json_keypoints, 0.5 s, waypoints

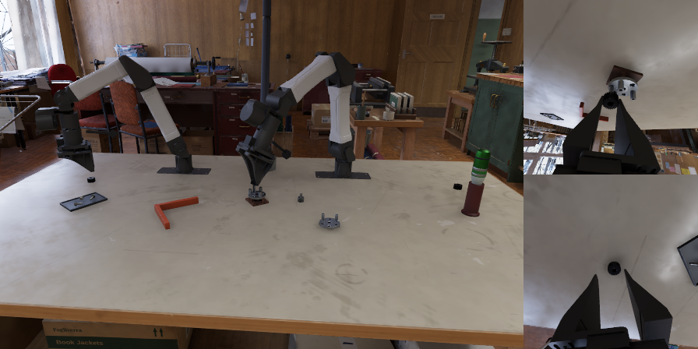R 188 -592 53, 2 1 -100, 88 47 2, 44. L 296 1 65, 32 -39 -86, 78 62 0, 25. Camera 1361 104 476, -94 -8 -35, -8 100 0
{"right": {"points": [185.9, -593.9, 172.7, 159.8, -607.2, 52.1, 216.5, -577.4, 53.5]}, "left": {"points": [258.0, 47.7, 168.3, 313.5, 14.8, 64.7, 278.6, -13.1, 64.6]}}

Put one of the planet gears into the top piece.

{"right": {"points": [185.8, -593.6, 172.8, 159.8, -607.1, 52.1, 216.4, -577.3, 53.6]}, "left": {"points": [258.7, 46.2, 163.7, 313.0, 12.3, 60.2, 280.7, -13.5, 59.9]}}
